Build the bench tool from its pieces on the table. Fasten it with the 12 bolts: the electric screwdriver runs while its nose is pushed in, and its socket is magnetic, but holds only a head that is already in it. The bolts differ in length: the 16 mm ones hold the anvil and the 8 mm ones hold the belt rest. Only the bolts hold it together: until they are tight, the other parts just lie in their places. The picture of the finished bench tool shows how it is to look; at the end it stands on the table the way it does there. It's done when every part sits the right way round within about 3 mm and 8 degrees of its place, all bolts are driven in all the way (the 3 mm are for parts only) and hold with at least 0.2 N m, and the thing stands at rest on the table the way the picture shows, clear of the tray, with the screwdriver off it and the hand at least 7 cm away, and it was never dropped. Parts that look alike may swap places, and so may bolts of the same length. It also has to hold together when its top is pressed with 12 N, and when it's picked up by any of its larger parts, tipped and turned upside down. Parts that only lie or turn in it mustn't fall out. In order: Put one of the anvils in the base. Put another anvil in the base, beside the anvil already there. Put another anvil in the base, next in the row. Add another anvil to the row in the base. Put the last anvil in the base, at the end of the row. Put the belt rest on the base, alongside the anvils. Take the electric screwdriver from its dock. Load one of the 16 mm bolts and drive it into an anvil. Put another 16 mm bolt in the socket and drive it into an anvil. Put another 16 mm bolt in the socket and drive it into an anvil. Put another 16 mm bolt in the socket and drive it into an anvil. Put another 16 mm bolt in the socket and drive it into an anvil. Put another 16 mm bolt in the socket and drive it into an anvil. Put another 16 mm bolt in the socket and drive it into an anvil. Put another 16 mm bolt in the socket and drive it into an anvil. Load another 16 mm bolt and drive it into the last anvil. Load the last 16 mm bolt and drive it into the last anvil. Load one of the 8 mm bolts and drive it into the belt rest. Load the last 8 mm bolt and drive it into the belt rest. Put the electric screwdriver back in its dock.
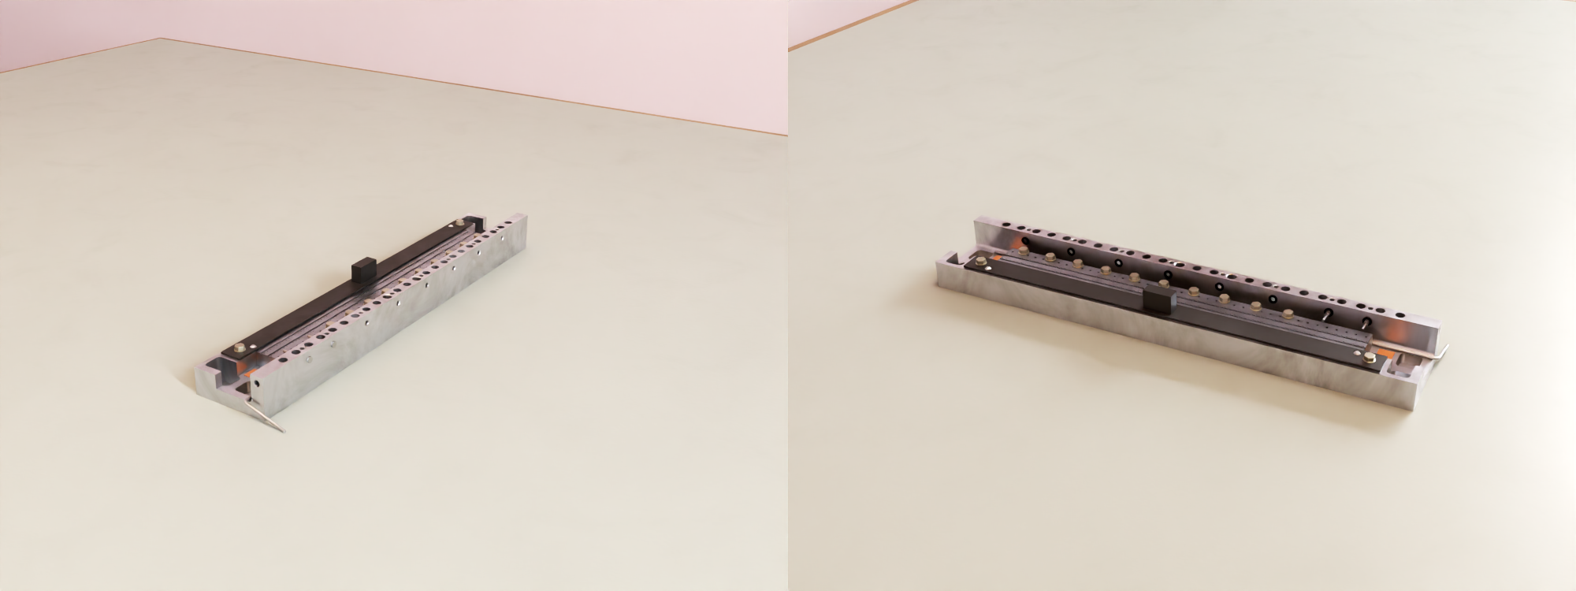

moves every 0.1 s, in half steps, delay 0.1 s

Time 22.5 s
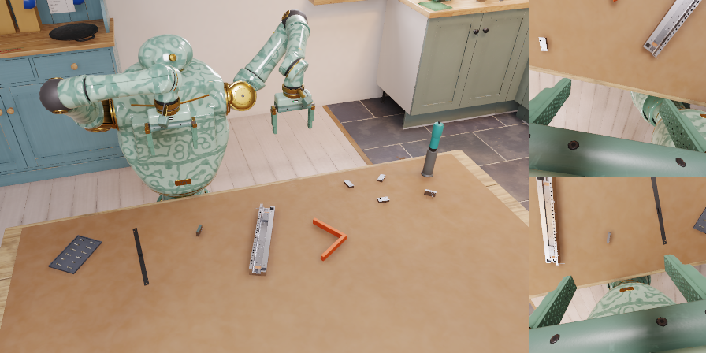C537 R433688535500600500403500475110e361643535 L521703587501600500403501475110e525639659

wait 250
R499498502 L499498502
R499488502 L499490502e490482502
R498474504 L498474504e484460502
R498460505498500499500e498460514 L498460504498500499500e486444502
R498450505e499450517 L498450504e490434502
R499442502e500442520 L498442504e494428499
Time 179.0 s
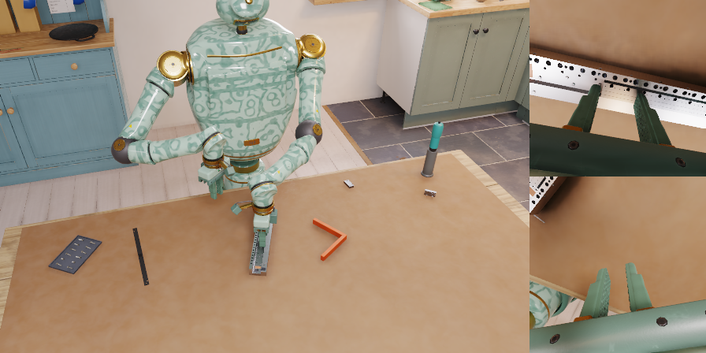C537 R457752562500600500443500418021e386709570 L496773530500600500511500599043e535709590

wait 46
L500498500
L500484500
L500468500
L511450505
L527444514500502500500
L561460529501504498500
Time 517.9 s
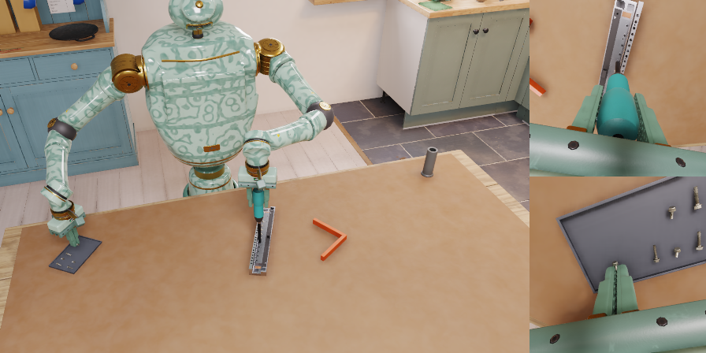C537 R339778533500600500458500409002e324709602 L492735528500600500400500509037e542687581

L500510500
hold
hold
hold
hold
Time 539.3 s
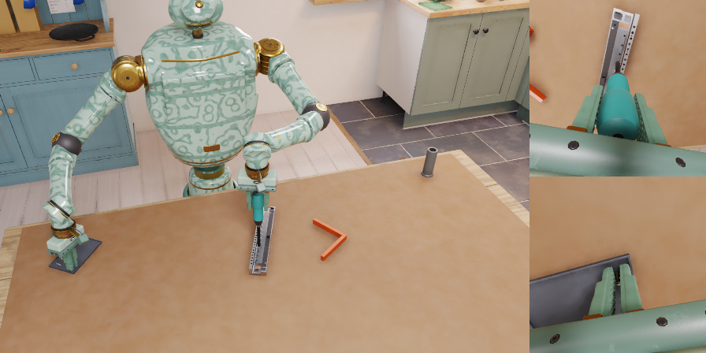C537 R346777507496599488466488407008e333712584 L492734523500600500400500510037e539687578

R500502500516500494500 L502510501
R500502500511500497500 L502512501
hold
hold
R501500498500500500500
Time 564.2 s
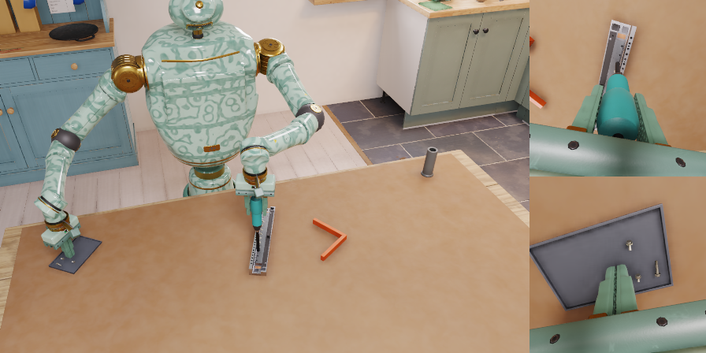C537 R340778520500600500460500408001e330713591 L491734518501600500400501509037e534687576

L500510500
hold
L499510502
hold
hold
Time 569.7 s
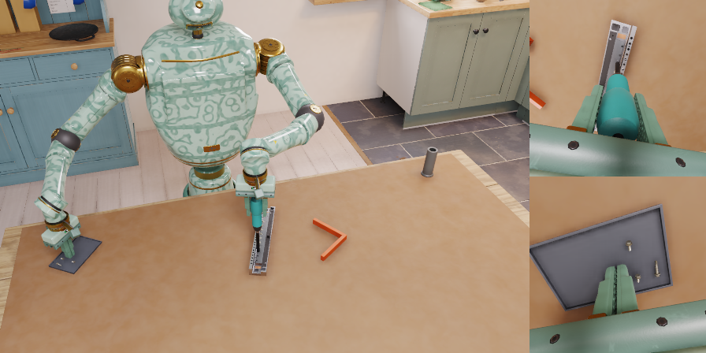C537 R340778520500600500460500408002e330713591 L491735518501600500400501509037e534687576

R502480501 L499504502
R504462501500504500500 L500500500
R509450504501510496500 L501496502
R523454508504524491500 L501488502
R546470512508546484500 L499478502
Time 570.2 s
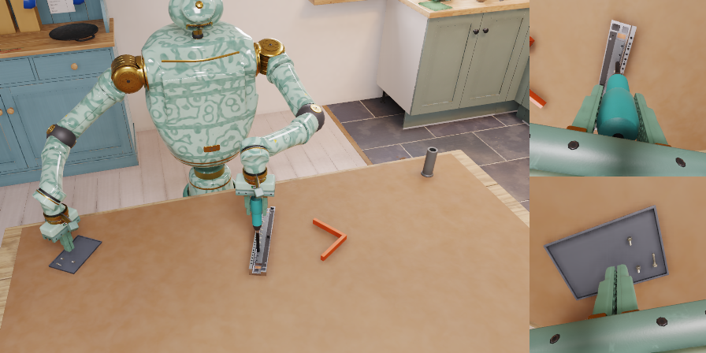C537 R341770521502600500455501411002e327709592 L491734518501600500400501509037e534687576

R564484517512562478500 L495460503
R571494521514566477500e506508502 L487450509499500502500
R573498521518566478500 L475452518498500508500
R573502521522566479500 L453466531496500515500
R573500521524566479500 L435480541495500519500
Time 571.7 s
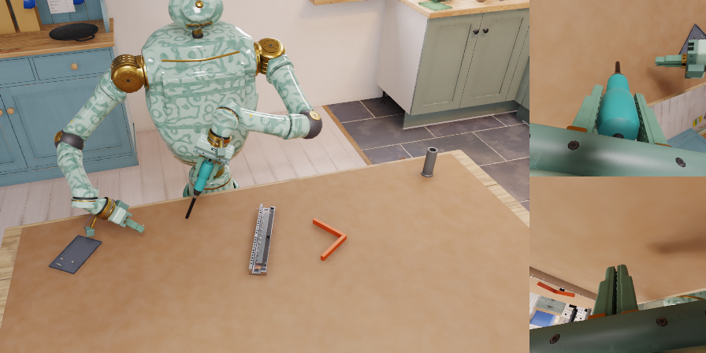C537 R398766537563576517439535571002e332715592 L448718544459590488409460511037e533693578

R573496521551548489500 L451510522497500512500
R564494517548542490500 L469520508500500506500e477534508
R546496512537530491500 L485516502
R525498509522518494500 L494510498
R511498505511508497500
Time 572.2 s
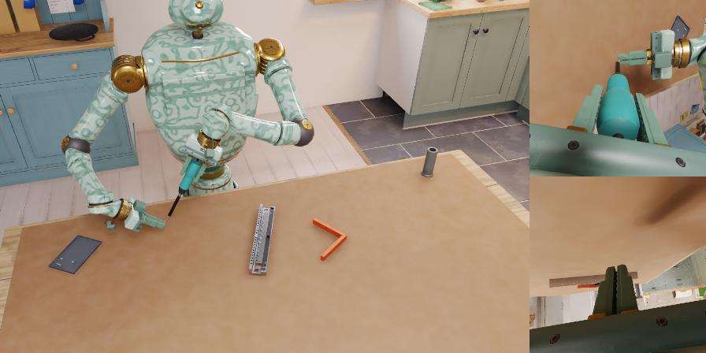C537 R414765541576562520473503596002e336720592 L438721547452587487412454512037e527701579

hold
L501498502498500501500
R499500502
hold
hold
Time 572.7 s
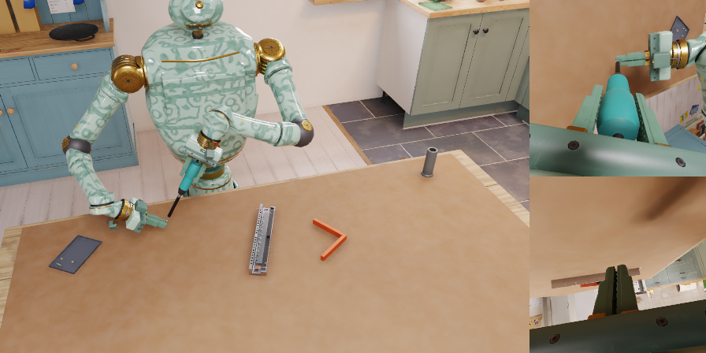C537 R415765542577561520475500597002e337720592 L438722548452586486413453513037e527702580

hold
L500498500
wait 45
L498504501
L493512502
L491516502
L491514502
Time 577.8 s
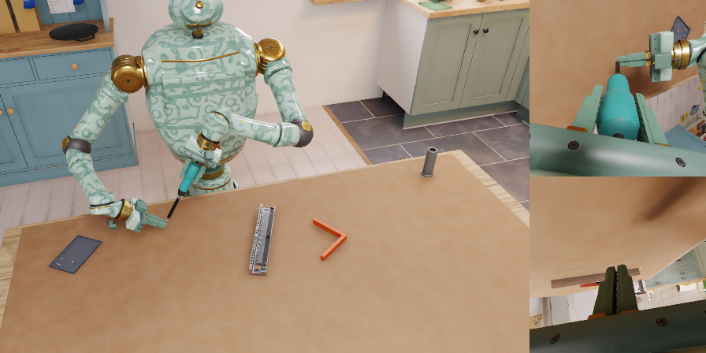C537 R415765542577561520475500597002e337720592 L437723547452587486412453513037e526703580

R500498500 L493510502
L495506503
L498504501
L498504499
L496506499
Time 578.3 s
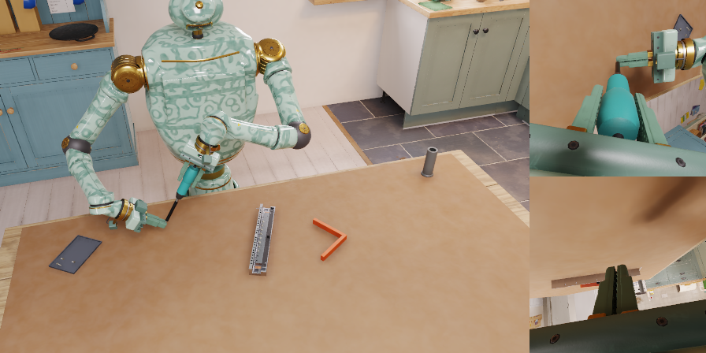C537 R415765542577561520475500597002e337720592 L435727548452587486413453513037e525705581

L494508500
L496510501
L496508501
L498508501
L497506503
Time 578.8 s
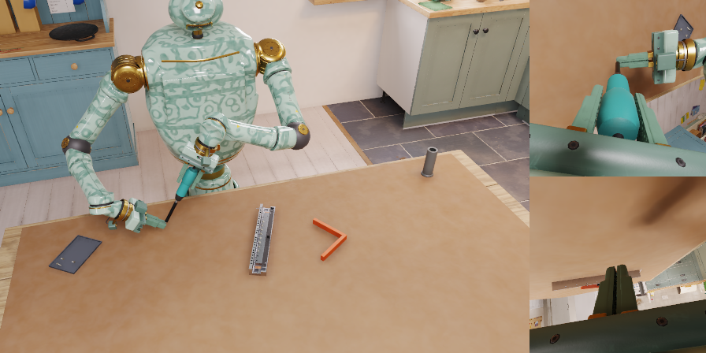C537 R414766542576562520475500597002e336720592 L435728547452586486413453513037e524706581

L498504501
hold
L498502499
hold
L496500501
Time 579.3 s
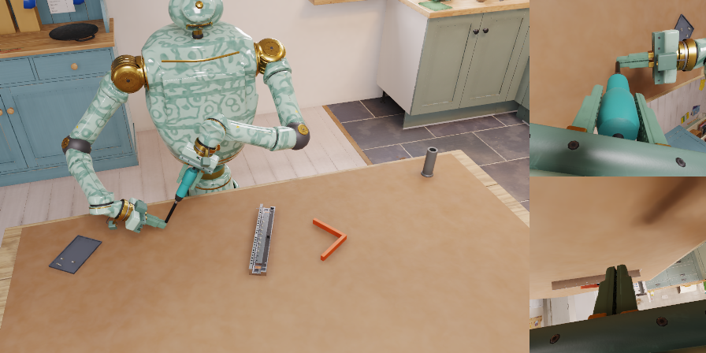C537 R414766542576562520475500597002e336720592 L435728547452587486413453513037e524706581

hold
L498498501
L502496501
L504496501
hold
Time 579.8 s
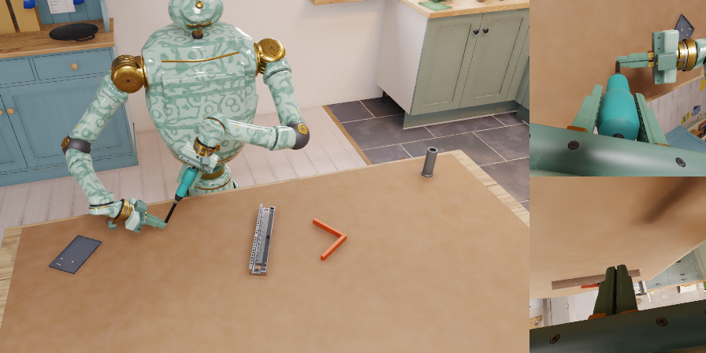C537 R414765542576561520475500597002e336720592 L435728547452587487412454513037e524705581

L501498502
hold
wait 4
L499496502
L501496502
hold
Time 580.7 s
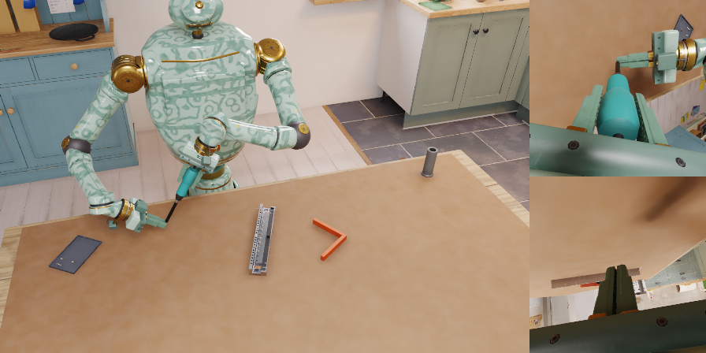C537 R415765542577561520474500597002e337720592 L435727547452587486412453513037e524705581

L502496501
hold
hold
hold
hold
hold
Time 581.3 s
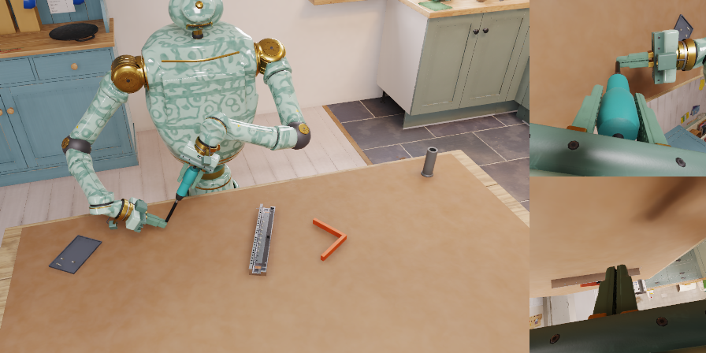C537 R415765542577561520474500597002e337720592 L435727547452586486413453513037e525705581

hold
hold
hold
hold
R499500502499500502514 L499498502
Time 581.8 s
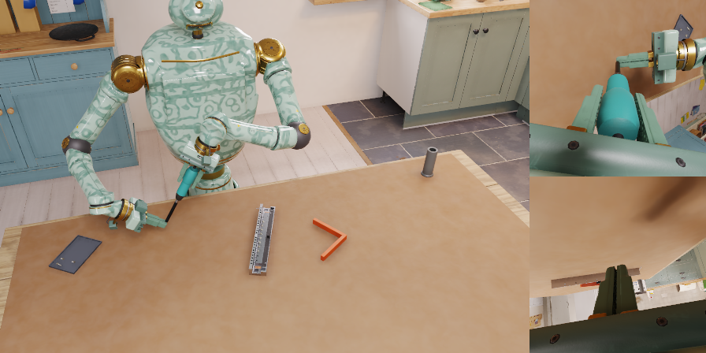C537 R415765542577561520474500597002e337720592 L435727547452587486413453513037e525705581

R499500502499500502510
hold
hold
R498496499 L503494503
R490490497 L507484504
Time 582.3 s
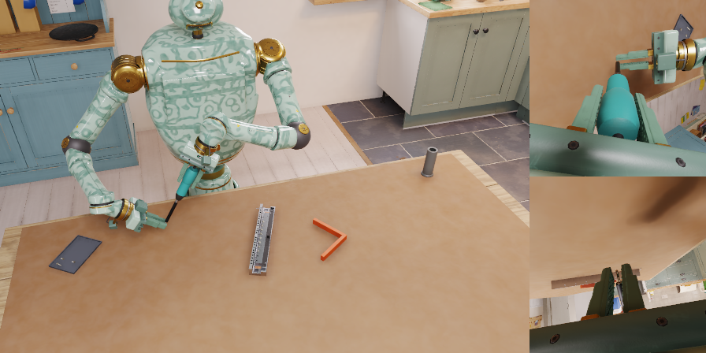C537 R415765542576561520475500597012e336720592 L435727548452587486413453513037e525705581

R477484494494496500500 L516476500501500498500
R456482486483488502500 L536472489502500494500
R442484478472478505500e480480497 L557474474503500488500
R433492472458466510500 L576484454505500483500
R430500469449456511504 L585492444506498479500e523456490
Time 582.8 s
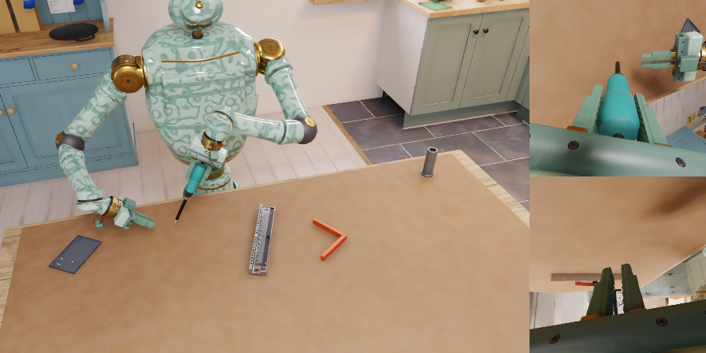C537 R404761538573566519463515592012e332716592 L445722544458590488410459512037e529699579

R424502467445450512500 L590496441506498477500
R425504472447446513500 L590496443507500475500
R426504474450444516500e494492492 L591494444505500474500
R429504473454442517500 L590492443504500476500
R431506471459442516500 L590494443504500476500
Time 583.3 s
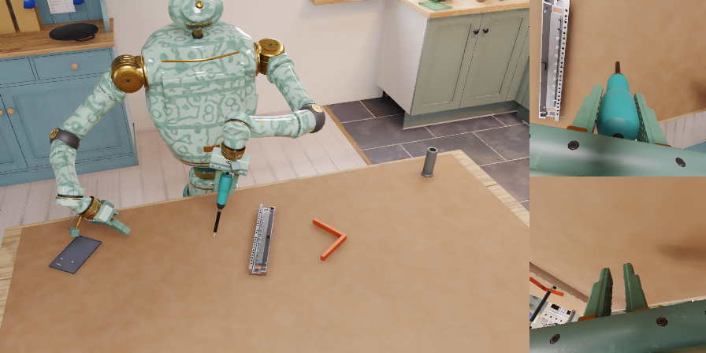C537 R384762530555582514423543548016e329712590 L469721528479598494403480510037e535687576

R431506471460440516503 L585494444505500474500
R429502471462438519500e503496490 L585494444505500474500
R428500468464436519496 L572500453505500481500
R427498470468434520500 L544518474501498488500
R425498470472434521500 L519530492e495524503
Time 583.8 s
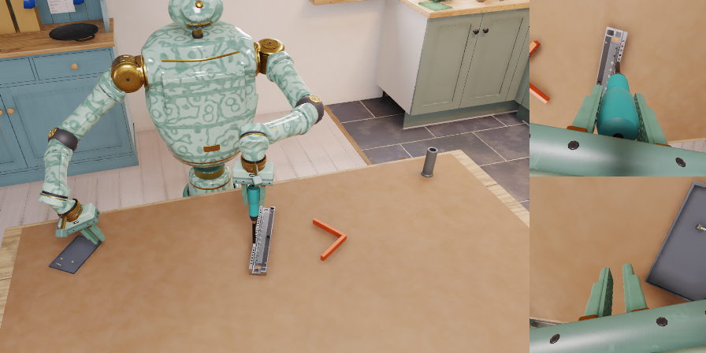C537 R364763521534594508408535481015e329710588 L491722514499600500400499509037e533678573

R421500469475434522500 L506526502
R421502469480432522500e508502486 L501516502
R425504472482430522500
R431510471486434523505
R441520474488442522500
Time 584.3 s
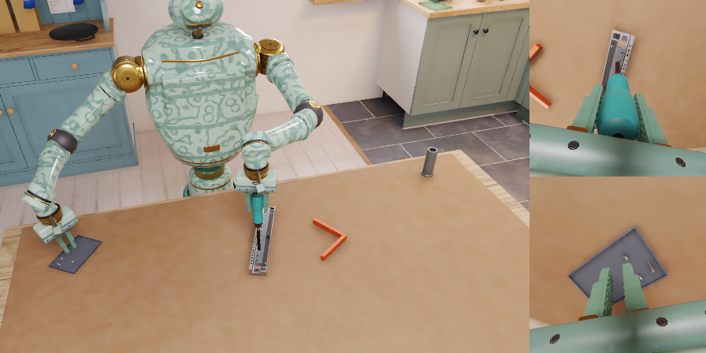C537 R344764513511599503436510424017e330709584 L492727514501600499400501509037e533682574

R456526478492456516497
R478528490496478509500
R492524498
R499514502499500502500 L501498502
hold
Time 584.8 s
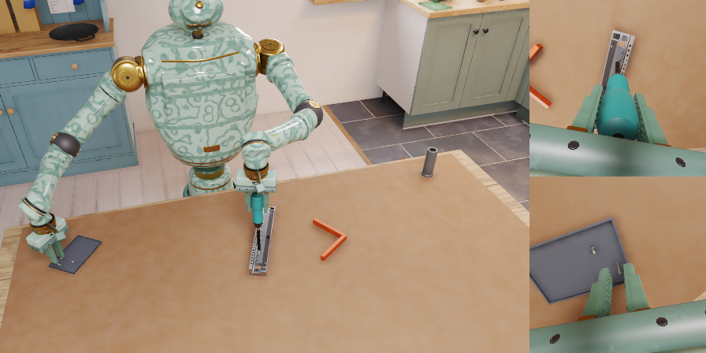C537 R336770509501600501457501410017e333711581 L492727514501600499400501509037e533682574

hold
hold
hold
hold
hold
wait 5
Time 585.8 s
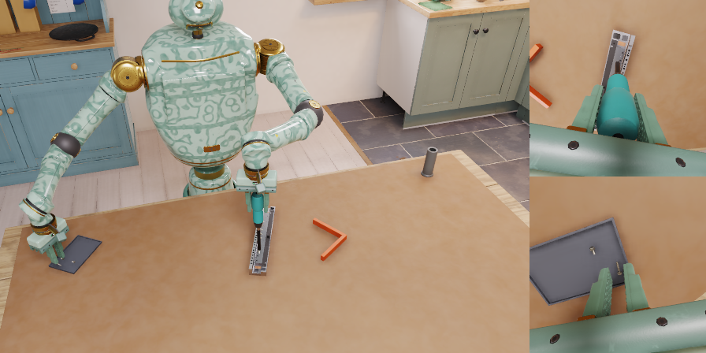C537 R336771509501600500457501410017e333711581 L492727514501600499400501509037e533682574

hold
hold
hold
hold
hold
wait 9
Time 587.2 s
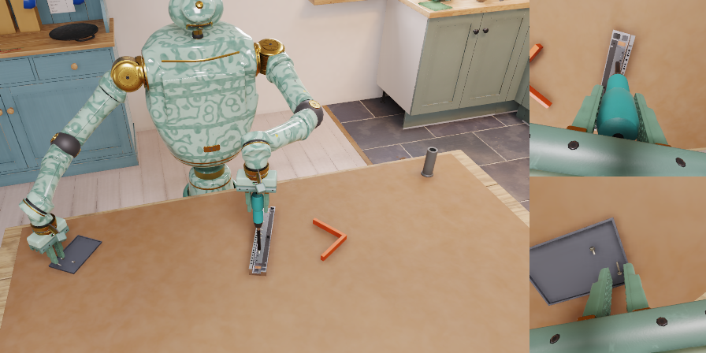C537 R336771509501600500457501410017e333711581 L492727514501600499400501509037e533682574

hold
hold
hold
hold
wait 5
L498498499
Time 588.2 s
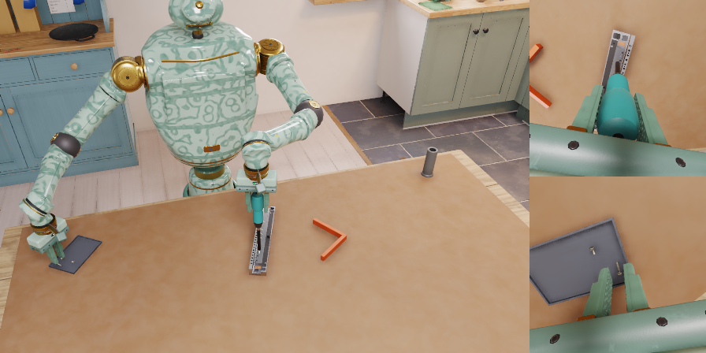C537 R336771509501600500457501410017e333711581 L492727514501600499400501509037e533682574

L496500499
L494502498
L492504500
L494504500
L498502501
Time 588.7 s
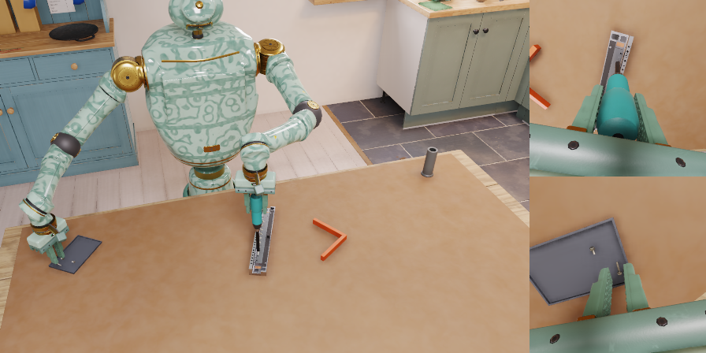C537 R336771509501600500457501410017e333711581 L491728513501600499400501509037e531683573

L499502502
L499502502
L500502500
L502502501
L501502502
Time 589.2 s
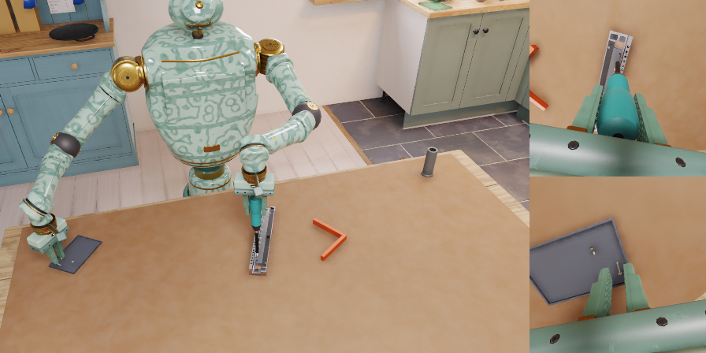C537 R336771509501600500457501410017e333711581 L491730513501600499400501509037e531683573

L501504502
L500496500
L500496500
hold
hold
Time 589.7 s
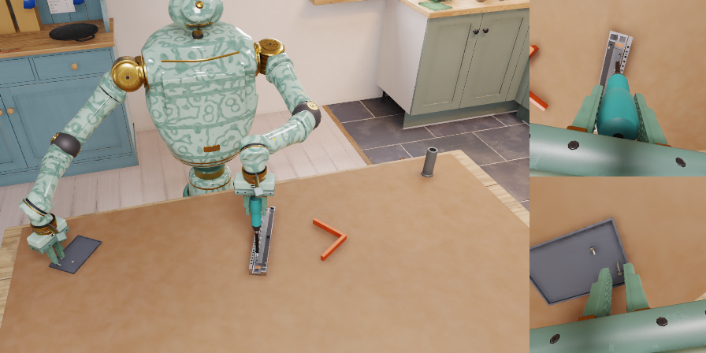C537 R336771509501600501457501410017e333711581 L491730513501600499400501509037e531683573

hold
hold
hold
L499496502
L499494504
hold
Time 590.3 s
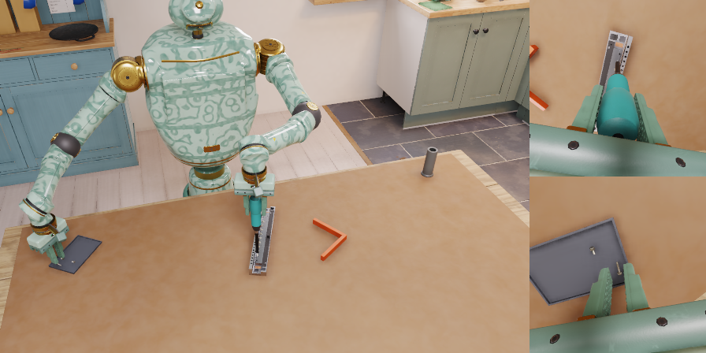C537 R336771509501600500457501410017e333711581 L491730513501600499400501509037e531683573

L501498502
L501502502
L499502502
L500502500
L500504500
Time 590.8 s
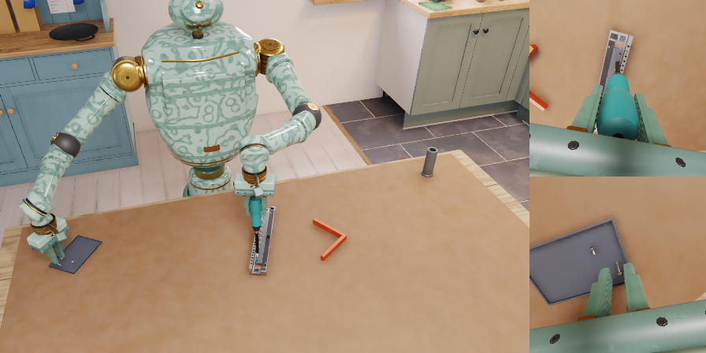C537 R336771509501600500457501410017e333711581 L491730514501600499400501509037e531684574

L499504502
L499504502
hold
hold
hold
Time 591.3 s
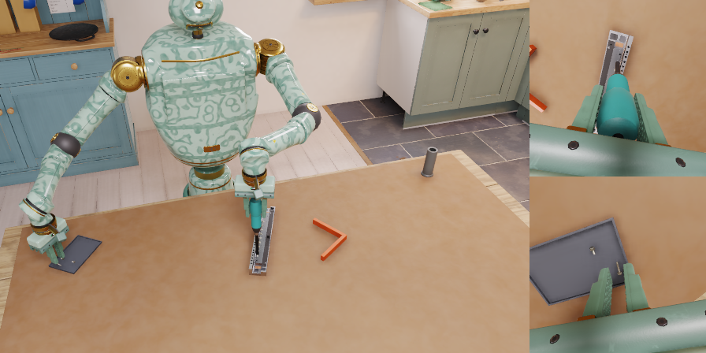C537 R336771509501600500457501410017e333711581 L491732514501600499400501509037e531685574

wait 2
R499500502498500501494 L499500502
R499506502493500504500 L500504500
R499512502488500507500 L500508500
R500516500481500509500 L499512502
R500518500479500509500 L499512502
R499518502484500506500 L501510502
